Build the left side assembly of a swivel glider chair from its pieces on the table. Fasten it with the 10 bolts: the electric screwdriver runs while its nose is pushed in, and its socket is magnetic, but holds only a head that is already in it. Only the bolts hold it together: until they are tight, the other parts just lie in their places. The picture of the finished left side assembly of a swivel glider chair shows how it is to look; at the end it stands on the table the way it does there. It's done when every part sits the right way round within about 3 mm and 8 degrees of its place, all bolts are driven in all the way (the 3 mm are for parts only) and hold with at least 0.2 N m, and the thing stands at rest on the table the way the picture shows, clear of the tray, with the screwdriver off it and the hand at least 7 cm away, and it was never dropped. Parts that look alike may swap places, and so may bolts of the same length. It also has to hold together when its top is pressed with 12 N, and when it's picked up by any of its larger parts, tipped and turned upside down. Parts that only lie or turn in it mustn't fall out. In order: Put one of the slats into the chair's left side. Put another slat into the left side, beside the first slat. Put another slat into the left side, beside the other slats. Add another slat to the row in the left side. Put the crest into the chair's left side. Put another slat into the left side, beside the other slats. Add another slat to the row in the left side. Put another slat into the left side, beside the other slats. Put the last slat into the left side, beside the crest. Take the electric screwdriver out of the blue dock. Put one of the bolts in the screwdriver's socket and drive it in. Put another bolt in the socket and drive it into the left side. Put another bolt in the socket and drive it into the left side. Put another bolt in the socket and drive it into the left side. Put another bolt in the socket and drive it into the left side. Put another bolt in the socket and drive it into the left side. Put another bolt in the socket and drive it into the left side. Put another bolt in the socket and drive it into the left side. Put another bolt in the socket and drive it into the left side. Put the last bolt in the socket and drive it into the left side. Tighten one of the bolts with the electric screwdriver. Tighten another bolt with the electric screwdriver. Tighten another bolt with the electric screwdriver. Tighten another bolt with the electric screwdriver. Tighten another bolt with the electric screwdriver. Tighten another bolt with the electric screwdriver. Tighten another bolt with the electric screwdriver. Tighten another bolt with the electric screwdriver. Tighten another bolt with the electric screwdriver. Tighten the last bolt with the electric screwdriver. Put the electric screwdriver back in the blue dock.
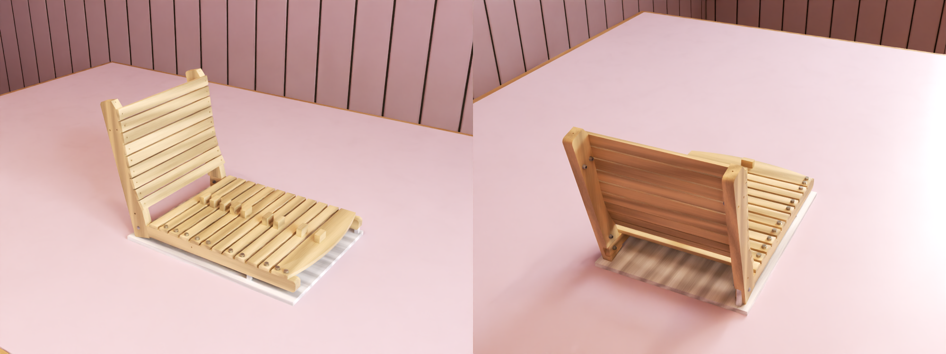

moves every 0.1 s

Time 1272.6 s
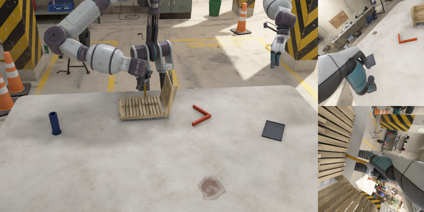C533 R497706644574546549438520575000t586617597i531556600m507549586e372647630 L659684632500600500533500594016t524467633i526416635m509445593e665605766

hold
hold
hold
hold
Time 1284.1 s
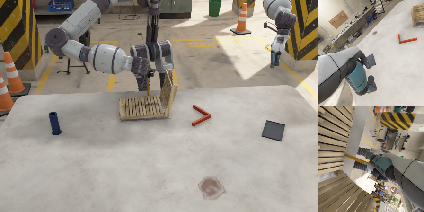C533 R502703645575545548439521576000t586617597i531556600m507549586e374649629 L659684632500600500533500594016t524467633i526416635m509445593e665605766

R500501498
hold
R500502500
R500502500
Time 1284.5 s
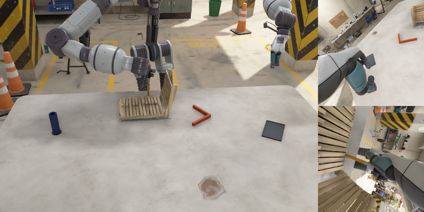C533 R502704645575545548438521576000t586617597i531556600m507549586e374649629 L659685632500600500533500594016t524467633i526416635m509445593e665605766

R500502500
R500503499
R500505499
R499505499
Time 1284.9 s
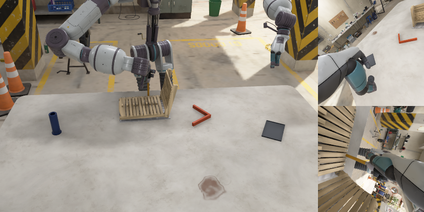C533 R502705644575546548438521576000t586617597i531556600m507549586e375650629 L659685632500600500533500594016t524467633i526416635m509445593e665605766

R499505500
hold
R500503499
R500503499
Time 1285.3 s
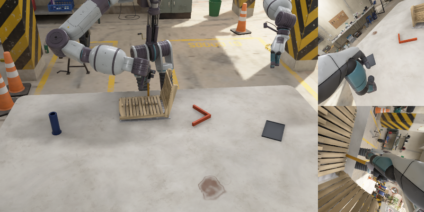C533 R502705644575546548438521576000t586617597i531556600m507549586e375650629 L659685632500600500533500594016t524467633i526416635m509445593e665605766

hold
R499503500
R499504500
hold
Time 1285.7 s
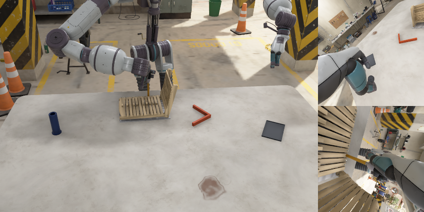C533 R502706645575546548438521576000t586617597i531556600m507548586e375650629 L659685632500600500533500594016t524467633i526416635m509445593e665605766

hold
R500503499
hold
hold
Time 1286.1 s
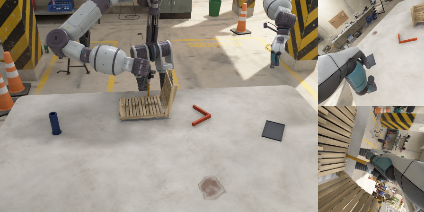C533 R502706645575546548438521576000t586617597i531556600m507548586e375650629 L659685632500600500533500594016t524467633i526416635m509445593e665605766

hold
hold
hold
hold
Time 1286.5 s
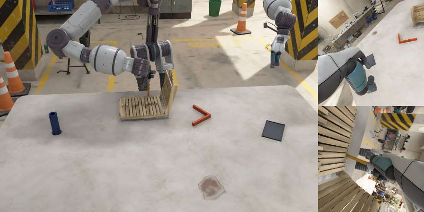C533 R502706645574546548438521576000t586617597i531556600m507549586e375650629 L659684632500600500533500594016t524467633i526416635m509445593e665605766

hold
hold
hold
hold
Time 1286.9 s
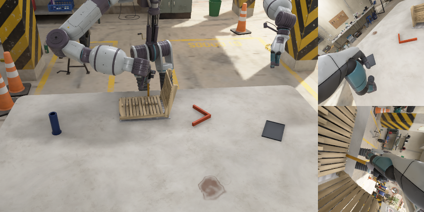C533 R502706645575546548438521576000t586617597i531556600m507549586e375650629 L659684632500600500533500594016t524467633i526416635m509445593e665605766

hold
hold
hold
hold
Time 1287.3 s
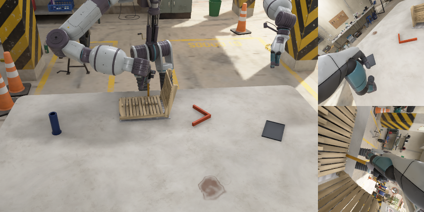C533 R502706645575546548438521576000t586617597i531556600m507549586e375650629 L659684632500600500533500594016t524467633i526416635m509445593e665605766

hold
hold
hold
hold
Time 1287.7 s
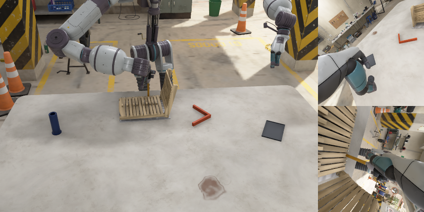C533 R502706645575546548438521576000t586617597i531556600m507549586e375650629 L659684632500600500533500594016t524467633i526416635m509445593e665605766

hold
hold
hold
hold
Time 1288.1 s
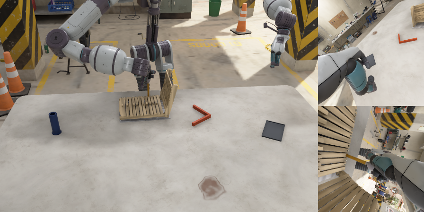C533 R502706645575546548438521576000t586617597i531556600m507549586e375650629 L659684632500600500533500594016t524467633i526416635m509445593e665605766

hold
hold
hold
hold
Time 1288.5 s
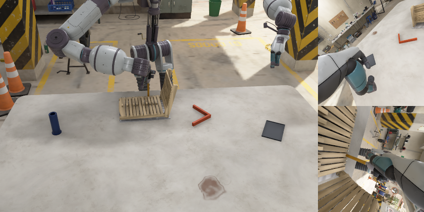C533 R502706645575546548438521576000t586617597i531556600m507549586e375650629 L659684632500600500533500594016t524467633i526416635m509445593e665605766

hold
hold
hold
hold
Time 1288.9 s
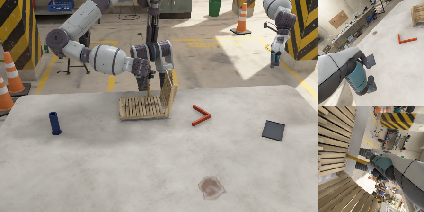C533 R502706645575546548438521576000t586617597i531556600m507549586e375650629 L659684632500600500533500594016t524467633i526416635m509445593e665605766

hold
hold
hold
hold
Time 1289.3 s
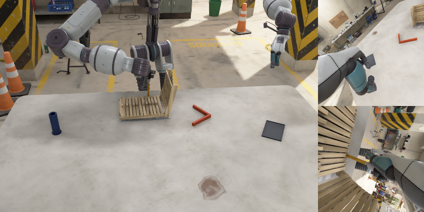C533 R502706645575546548438521576000t586617597i531556600m507549586e375650629 L659684632500600500533500594016t524467633i526416635m509445593e665605766

R499501499
R499498499
R502499502499500502500
R506502505496500505500
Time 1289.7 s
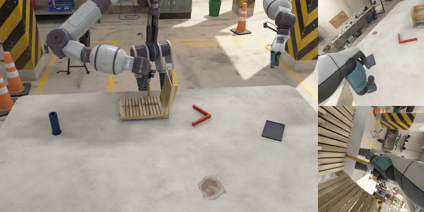C533 R502705645574549547438521576000t586617597i531556600m507549586e375650629 L658684632500600500533500594016t524467633i526416635m509445593e665605766

R509505508493500509500
R511508511491500512500
R513509511491500513500
R513510511491500513500
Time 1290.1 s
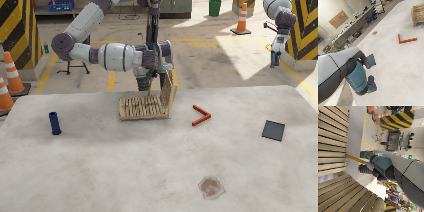C533 R507709649564566540434519573000t586617597i531556600m507549586e382654625 L659684632500600500533500594016t524467633i526416635m509445593e665605766

R513511510490500514500
R512512510490500514500
R510507508493500510500
R505499504
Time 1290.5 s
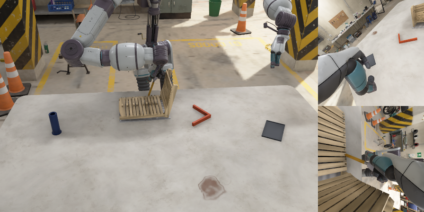C533 R511713652552579531431517570000t586616597i531556600m507549586e393661621 L659685632500600500533500594016t524467633i526416635m509445593e665605766

R502493502
R501490502
R501489501502500499500
R499487499504500496500
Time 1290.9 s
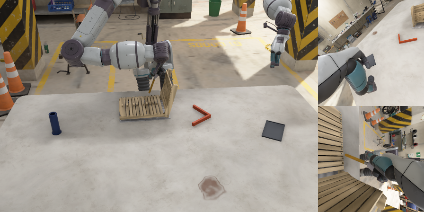C533 R512709653553578533432517571000t586616597i531556600m507549586e394660620 L658684632500600500533500594016t524467633i526416635m509445593e665605766

R494486495506500491500
R490485492509500488500
R487485491510500486500
R487486489510500486500
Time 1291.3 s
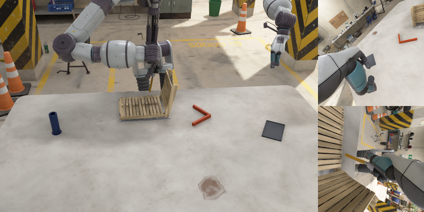C533 R508702650566562542435520573000t586616597i531556600m507549586e384654624 L658684632500600500533500594016t524467633i526416635m509445593e665605766

R488489489510500487500
R490492489509500487500
R495498491506500491500
R501505495
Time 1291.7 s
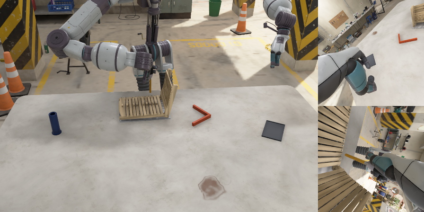C533 R505699646575546548438522576000t586616597i531556600m507549586e376650628 L658684632500600500533500594016t524467633i526416635m509445593e665605766

R504507498
R503505500500500500500
R501503500
R500503500
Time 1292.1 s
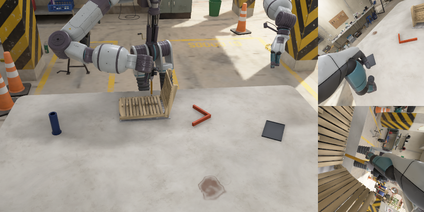C533 R506701645575546548438522576000t586616597i531556600m507549586e378652628 L659684632500600500533500594016t524467633i526416635m509445593e665605766

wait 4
R499500500
hold
hold
hold
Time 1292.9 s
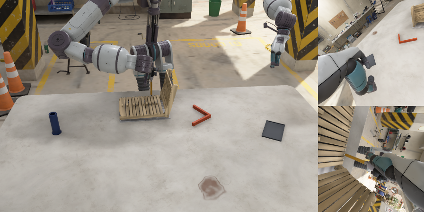C533 R506702645575546548438522576000t586616597i531556600m507549586e378652628 L659684632500600500533500594016t524467633i526416635m509445593e665605766

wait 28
R500500500
R500501500
R500503500
R501503500
R501502500
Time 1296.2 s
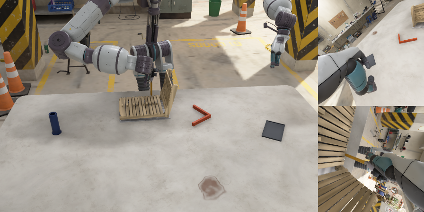C533 R506703645575546548438522576000t586616597i531556600m507549586e378653628 L659684632500600500533500594016t524467633i526416635m509445593e665605766

R500501500
R498501500
hold
hold
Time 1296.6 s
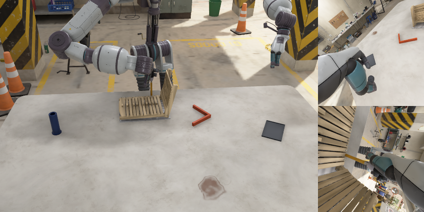C533 R506704645575546548438522576000t586617597i531556600m507549586e378652628 L659684632500600500533500594016t524467633i526416635m509445593e665605766

R500501500
R501501500
R501502500
hold
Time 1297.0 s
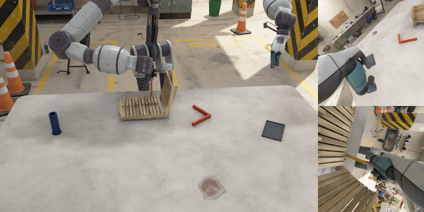C533 R506704645575546548438522575000t586617597i531556600m507549586e378653628 L659685632500600500533500594016t524467633i526416635m509445593e665605766

R500503500
R500504500
R499504500
R499504500
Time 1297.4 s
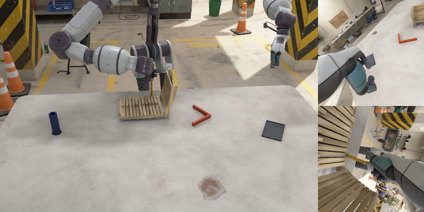C533 R506705645574547548438522575000t586617597i531556600m507549586e378653628 L659685632500600500533500594016t524467633i526416635m509445593e665605766

R499504500
hold
R500503499
hold
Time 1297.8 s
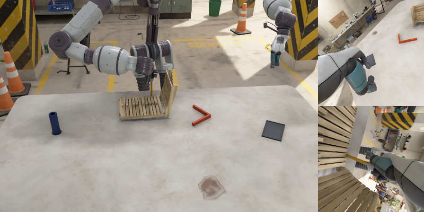C533 R506705645574547548438522575000t586617597i531556600m507549586e378653628 L659685632500600500533500594016t524467633i526416635m509445593e665605766

hold
hold
R500503500
hold
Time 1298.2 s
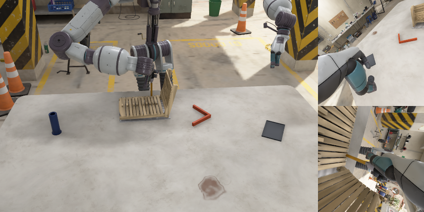C533 R506705645574547548438522575000t586617597i531556600m507549586e378653628 L659685632500600500533500594016t524467633i526416635m509445593e665605766

hold
hold
R500503500
hold
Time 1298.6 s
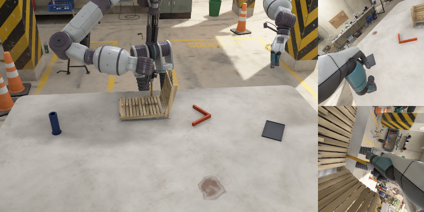C533 R506706645574547548438522575000t586617597i531556600m507549586e379653628 L659685632500600500533500594016t524467633i526416635m509445593e665605766

R499503500
hold
hold
hold
